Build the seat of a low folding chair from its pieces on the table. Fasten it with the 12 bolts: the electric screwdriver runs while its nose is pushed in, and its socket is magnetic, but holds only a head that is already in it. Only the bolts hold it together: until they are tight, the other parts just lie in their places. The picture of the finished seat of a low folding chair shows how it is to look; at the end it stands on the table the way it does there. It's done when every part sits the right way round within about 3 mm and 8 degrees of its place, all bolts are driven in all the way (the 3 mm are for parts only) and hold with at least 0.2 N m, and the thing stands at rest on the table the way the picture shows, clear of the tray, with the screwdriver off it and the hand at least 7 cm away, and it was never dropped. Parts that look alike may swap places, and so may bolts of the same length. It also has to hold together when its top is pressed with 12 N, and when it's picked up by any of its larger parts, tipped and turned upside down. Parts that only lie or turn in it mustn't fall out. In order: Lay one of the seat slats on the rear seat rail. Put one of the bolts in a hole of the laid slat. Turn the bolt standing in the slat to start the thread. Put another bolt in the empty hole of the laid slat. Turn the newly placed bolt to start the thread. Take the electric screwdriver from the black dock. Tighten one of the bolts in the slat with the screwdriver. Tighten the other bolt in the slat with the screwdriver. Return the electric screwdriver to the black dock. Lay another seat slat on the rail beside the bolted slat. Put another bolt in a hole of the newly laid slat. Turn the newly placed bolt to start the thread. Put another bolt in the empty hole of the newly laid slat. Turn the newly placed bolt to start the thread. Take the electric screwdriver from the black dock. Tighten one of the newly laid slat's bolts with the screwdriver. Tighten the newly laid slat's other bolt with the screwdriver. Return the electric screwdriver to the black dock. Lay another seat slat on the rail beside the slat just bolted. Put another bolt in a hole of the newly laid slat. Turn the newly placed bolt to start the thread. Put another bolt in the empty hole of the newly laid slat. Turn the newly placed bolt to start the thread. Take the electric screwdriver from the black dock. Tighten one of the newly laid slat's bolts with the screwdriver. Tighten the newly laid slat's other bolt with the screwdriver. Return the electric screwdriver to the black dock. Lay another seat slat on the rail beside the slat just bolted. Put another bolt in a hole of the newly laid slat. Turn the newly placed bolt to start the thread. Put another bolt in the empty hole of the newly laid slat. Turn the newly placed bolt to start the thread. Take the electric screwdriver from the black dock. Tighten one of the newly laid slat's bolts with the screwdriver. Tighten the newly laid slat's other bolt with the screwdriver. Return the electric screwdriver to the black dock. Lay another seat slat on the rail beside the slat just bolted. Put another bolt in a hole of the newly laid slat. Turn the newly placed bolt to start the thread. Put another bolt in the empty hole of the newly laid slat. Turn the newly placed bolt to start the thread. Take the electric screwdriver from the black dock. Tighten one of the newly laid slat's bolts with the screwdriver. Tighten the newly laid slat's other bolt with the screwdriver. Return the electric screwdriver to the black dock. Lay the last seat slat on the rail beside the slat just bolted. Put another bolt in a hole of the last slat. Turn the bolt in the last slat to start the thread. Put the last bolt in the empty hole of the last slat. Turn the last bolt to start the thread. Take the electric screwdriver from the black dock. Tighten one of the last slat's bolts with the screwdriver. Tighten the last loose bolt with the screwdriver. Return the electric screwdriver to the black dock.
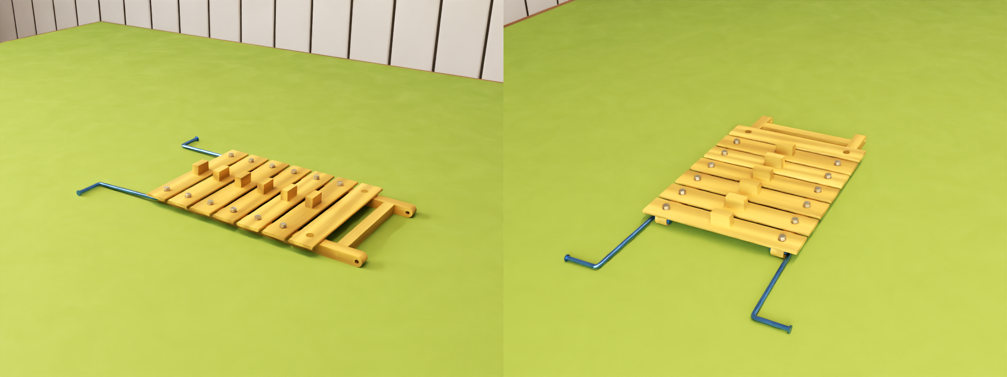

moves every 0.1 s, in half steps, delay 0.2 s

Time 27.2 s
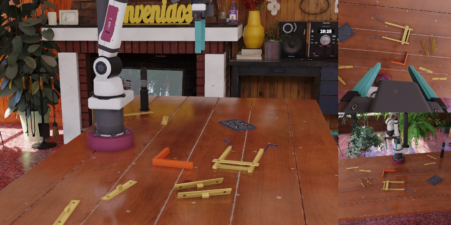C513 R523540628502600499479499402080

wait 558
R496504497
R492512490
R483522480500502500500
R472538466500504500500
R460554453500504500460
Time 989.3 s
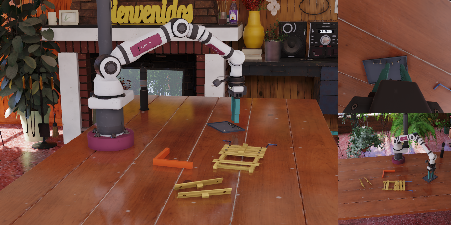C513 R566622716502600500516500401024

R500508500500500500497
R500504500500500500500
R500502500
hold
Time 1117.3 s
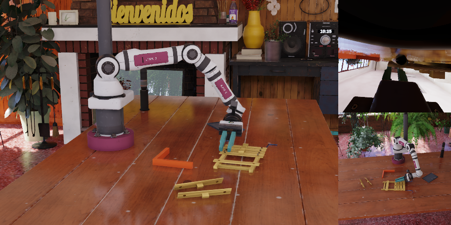C513 R546622628474534410596502473016

R500492500
R500488500502500500500
R500486498508494502500
R500486498518488503504
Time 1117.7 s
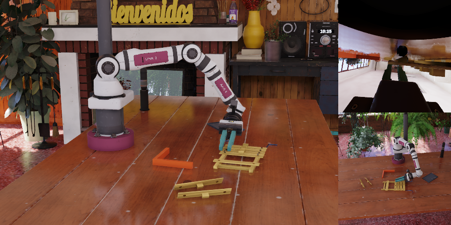C513 R546621628474534410596501473016

R503490496531480508500
R503498496543470510500
R505504497557460513500
R504506501566454517500
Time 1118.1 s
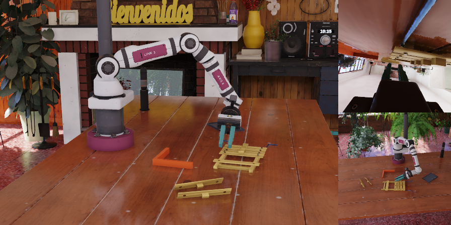C513 R547619628483549414599509486020

R501508504570454518500
R501508506570454516500
R501504506564456515500
R499500506560458514500
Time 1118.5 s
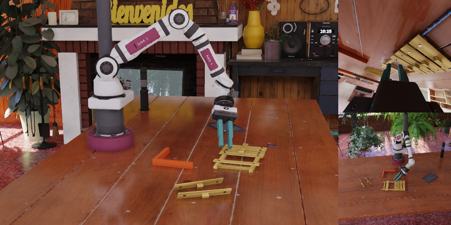C513 R547621628499582443595518525020

R499500504555462513500
R500500502547466509500
R500504502539474508500
R502508502529480506500
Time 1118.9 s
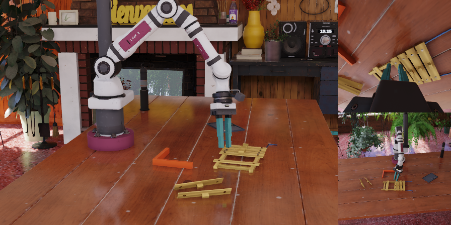C513 R547621629502598478583511555020

R502510502520486504500
R502512500510492502500
R500512500
R498510500
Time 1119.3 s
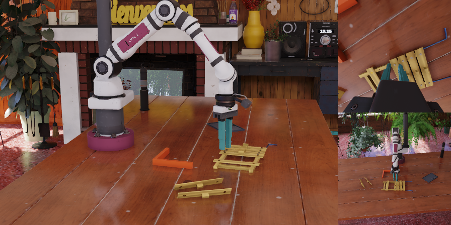C513 R547623629499600502572500569020

hold
R500502500
hold
hold
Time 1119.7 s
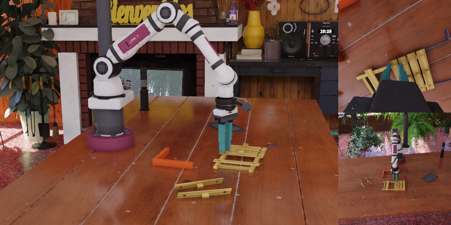C513 R547625629499600502572499569020

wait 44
R500502500
R500504500500500500493
hold
hold
R500500500500500500495
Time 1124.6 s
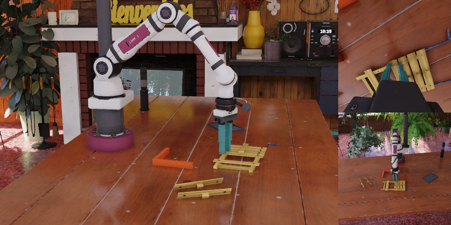C513 R547625629499600502572499569020

hold
R500500500500500500497
hold
hold
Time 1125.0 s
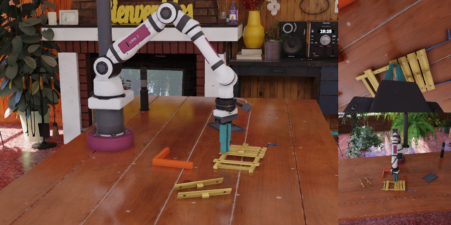C513 R547625629499600502572499569007

R500500500500504500500
R500502500500538500500
R500502500500580500500
R500502500500606500500
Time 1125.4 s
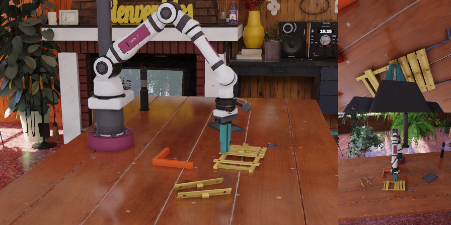C513 R547625629499600502579499561006

R500502500500614500500
R500502500500614500500
R500502500498614500500
R500502500498612500500
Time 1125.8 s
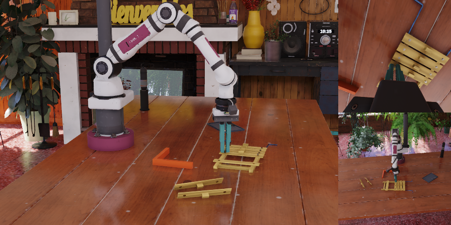C513 R546625628501600502600500496006

R500502500500612500500
R500502500500614500500
R500502500500614500500
R502502500498612500500
